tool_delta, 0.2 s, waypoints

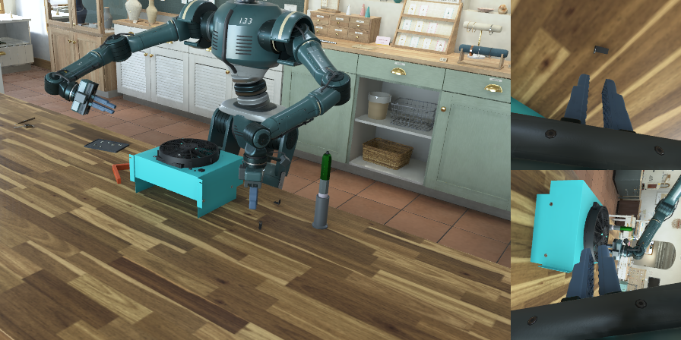R -459 526 1762, 93 33 -15, 35 -92 15, 8. L 27 690 1422, 0 100 1, -10 1 -100, 17. Base. Camera 770, 2 38 92, 100 -5 0

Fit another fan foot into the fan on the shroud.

R500500500500500500501 L501501515499500500500 B500500500
